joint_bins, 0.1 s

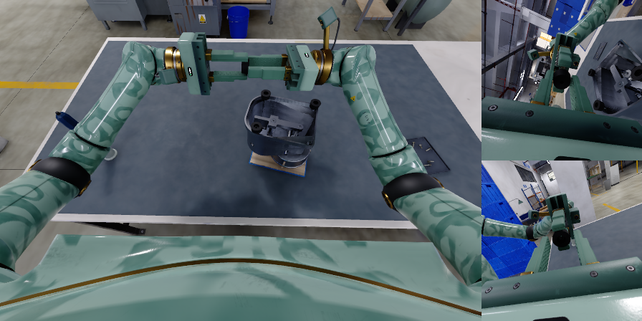R joints 41 22 -26 96 132 -75 -28, 491 -19 1100, 0 100 0, 98 0 -17, 39. L joints 46 27 -36 96 136 -65 55, 490 6 1100, 0 -100 0, -17 0 -99, 28. Torso joints 338. Base. Head 1 62. Camera 130 1 1354, 46 1 -89, 2 -100 0

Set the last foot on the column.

128 126 127 128 126 129 128 98 128 128 128 128 128 128 128 3 128 128 128 128 128 128
